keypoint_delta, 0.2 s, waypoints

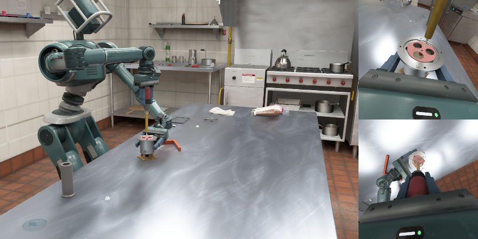R -139 294 1531, 1 100 -1, -63 -1 -78, 35. L -140 493 1526, -38 30 -88, -92 -1 39, 82. Base. Camera 553, 0 24 97, 100 -1 0

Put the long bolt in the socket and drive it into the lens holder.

R499499500478500473523501528 L500500500527500489473499512 B500500500
